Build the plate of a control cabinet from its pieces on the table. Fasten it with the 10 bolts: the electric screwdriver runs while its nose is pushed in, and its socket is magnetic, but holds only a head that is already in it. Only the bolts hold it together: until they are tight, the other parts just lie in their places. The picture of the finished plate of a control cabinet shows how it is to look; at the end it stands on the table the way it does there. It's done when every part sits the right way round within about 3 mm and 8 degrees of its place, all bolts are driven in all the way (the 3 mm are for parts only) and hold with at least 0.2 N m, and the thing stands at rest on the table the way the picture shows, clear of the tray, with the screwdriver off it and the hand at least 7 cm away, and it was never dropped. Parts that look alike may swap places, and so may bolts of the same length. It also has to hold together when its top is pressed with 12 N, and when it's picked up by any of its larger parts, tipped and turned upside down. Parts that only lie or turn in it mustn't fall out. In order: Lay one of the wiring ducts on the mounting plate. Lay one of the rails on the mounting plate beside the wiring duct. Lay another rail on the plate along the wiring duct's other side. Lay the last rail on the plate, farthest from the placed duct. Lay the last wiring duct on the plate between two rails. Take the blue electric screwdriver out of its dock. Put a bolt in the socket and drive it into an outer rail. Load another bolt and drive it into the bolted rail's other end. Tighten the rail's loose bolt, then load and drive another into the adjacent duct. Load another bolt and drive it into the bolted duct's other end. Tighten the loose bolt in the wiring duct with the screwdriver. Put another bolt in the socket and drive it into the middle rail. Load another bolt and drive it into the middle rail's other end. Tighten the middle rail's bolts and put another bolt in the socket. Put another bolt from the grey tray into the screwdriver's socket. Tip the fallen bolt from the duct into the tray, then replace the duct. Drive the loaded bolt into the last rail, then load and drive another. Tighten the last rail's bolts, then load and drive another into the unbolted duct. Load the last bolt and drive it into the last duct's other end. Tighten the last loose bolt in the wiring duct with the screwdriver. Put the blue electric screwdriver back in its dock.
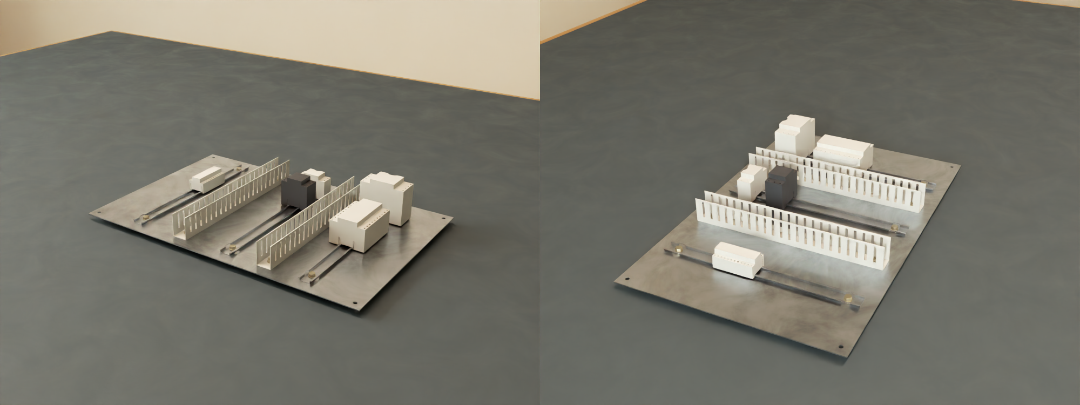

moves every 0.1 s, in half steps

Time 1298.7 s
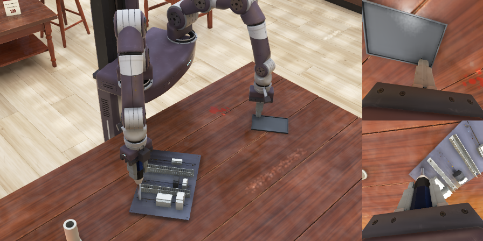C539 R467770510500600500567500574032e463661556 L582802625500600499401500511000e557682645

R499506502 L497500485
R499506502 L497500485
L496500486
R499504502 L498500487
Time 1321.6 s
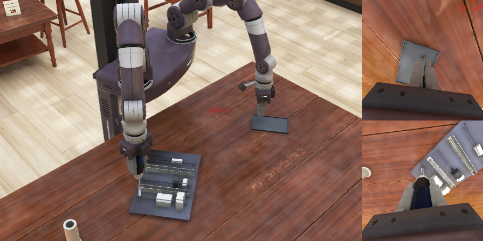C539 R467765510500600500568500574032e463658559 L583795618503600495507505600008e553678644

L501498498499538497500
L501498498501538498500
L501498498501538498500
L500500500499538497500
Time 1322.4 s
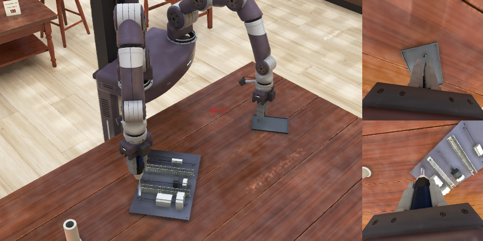C539 R467765510500600500568500574032e463658559 L583795616504600493560503580008e553679644

L501498498500538496500
L501500498501538498500
L501504498501536498500
L501510498499530497500
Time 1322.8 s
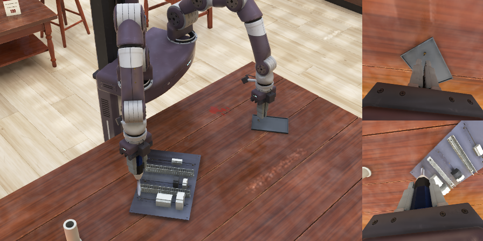C539 R467765510500600500568500574032e463658559 L584795615504600493580501561008e553679643

L498516499499520497500
L499520502499512497500
L499518502
L499512502500502500500
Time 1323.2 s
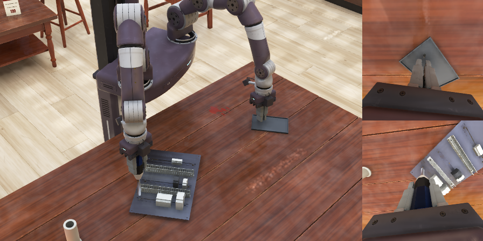C539 R467765510500600500568500574032e463658559 L584800615505600492586500552008e554682642

hold
hold
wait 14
L501500503
L501504503
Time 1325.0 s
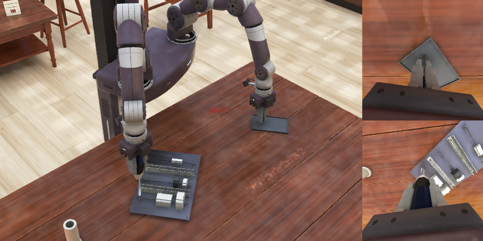C539 R467765510500600500568500574032e463658559 L584800614505600493586500552008e555683642

L501508503500498500500
L501512503
L501512503
L501508503
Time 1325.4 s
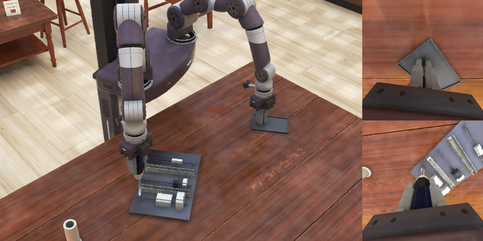C539 R467765510500600500568500574032e463658559 L584803614505600493585500552008e555685641

L501506503
L499504502
hold
hold
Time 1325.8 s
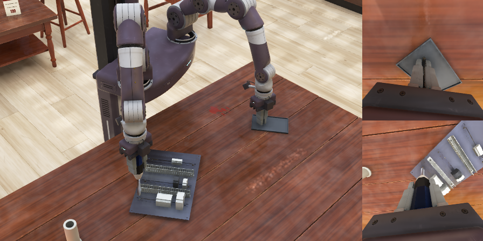C539 R467765510500600500568500574032e463658559 L584803614505600493585500552008e556686641

hold
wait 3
L498500504498500499503
L498498504498500499503
L498498504500500500496
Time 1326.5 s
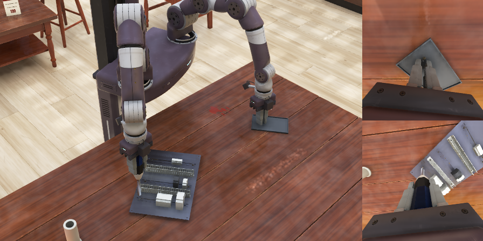C539 R467765510500600500568500574032e463658559 L584803615505600492585500552011e556685641

hold
hold
L500498504
L497498505
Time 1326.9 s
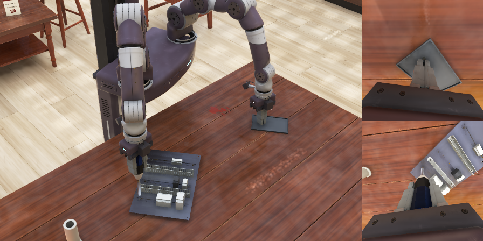C539 R467765510500600500568500574032e463658559 L584803615505600493585500552004e556685641

L496500507
L498500508
hold
hold
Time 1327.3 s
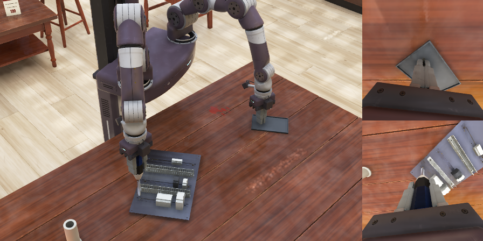C539 R467765510500600500568500574032e463658559 L584803616505600493585500552004e556685642

L498500504500500500495
hold
hold
L498498504
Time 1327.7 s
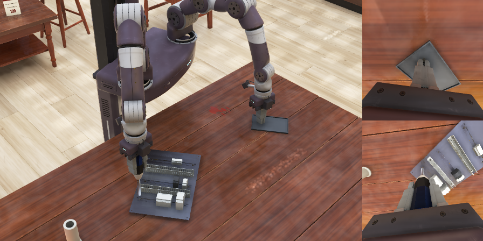C539 R467765510500600500568500574032e463658559 L584803616505600493585500552002e556685642

L498494504
L499486502
L500476500
L500468500
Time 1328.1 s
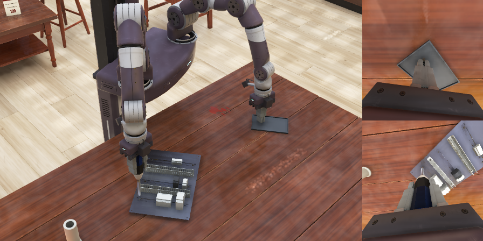C539 R467765510500600500568500574032e463658559 L583801616505600493585499552002e555683642

L499464502
L499474502
L501488503
hold
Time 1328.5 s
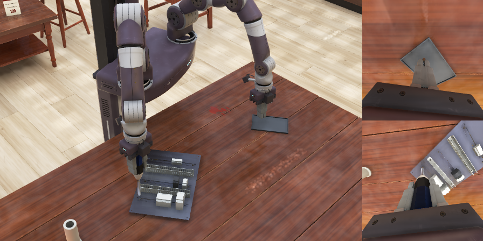C539 R467765510500600500568500574032e463658559 L583796616505600493585499552002e553679643

hold
hold
hold
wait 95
R501494503 L496498503
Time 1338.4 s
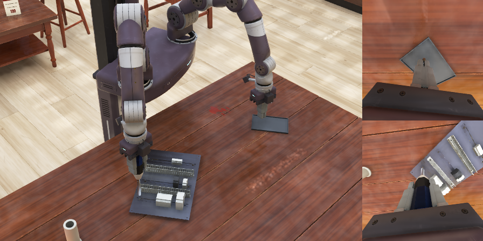C539 R467765510500600500568500574032e463658559 L584796616505600493585500552002e553679643

R499488502 L495496502499494502500
R500480504 L493494501498488504500
R504472509501500498500 L488492498499480506500
R512468520503500495500 L482490495500472509500
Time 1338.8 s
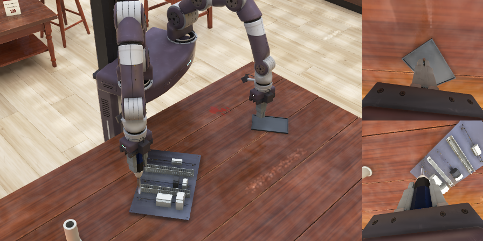C539 R467762510500600500568500574032e463656561 L582795615503600493581502559002e553679643

R523466533506500489500 L479488493499466511500
R536470547510500485500 L479488493498464512500
R547480560515502481500 L479488493499462513500
R557490570517502477500 L479488493499462513500
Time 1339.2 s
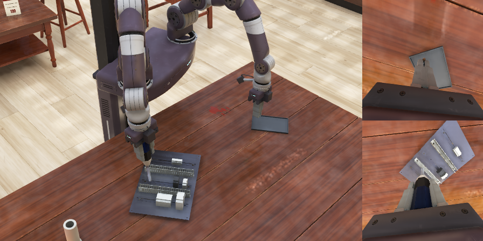C539 R473757517508600505567491573032e463653566 L578793614497600492565508576002e552677643

R562492575517502477500 L477486492499462513500
R561490577517502477500 L477486492499464513500
R561492579517504477500 L477488492501464514500
R560492578519504478500 L476488494501464514500
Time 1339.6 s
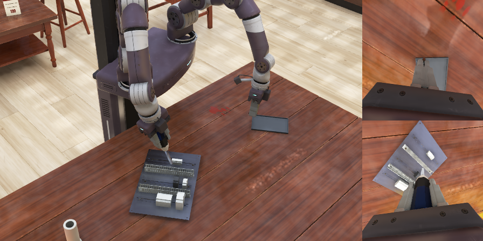C539 R488756534525595517566470569032e465651572 L573791611489599491537513592002e551676643

R560490578519504478500 L477488492501462514500
R559488576518506480500 L477486492501462514500
R559490576517506482500 L477488492501464514500
R559490576517506482500 L477488492501464514500
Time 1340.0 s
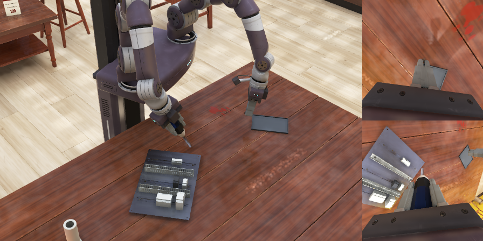C539 R501755550538588527563453562032e466650576 L568788609482598488509514599002e550675643

R560488574516508484500e515494510 L476488489503464515500
R560488574518508485500 L476486489503464515500
R560490574517508486500 L476488489503464515500
R558494573514508487500 L475488491503464515500
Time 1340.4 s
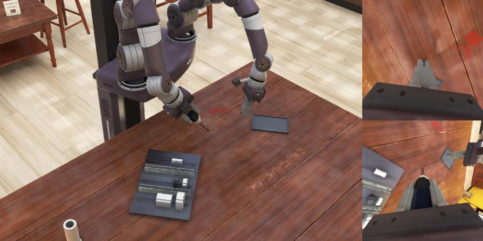C539 R514753564549580534561441552032e470649579 L563786606475596485481511598002e550674642

R558490573514510487500e519496515 L475486491502466517500
R556490572515510490500 L478486490502466517500
R554496564512510491500 L480488491505468516500
R547500556509508491500 L482488492503470515500
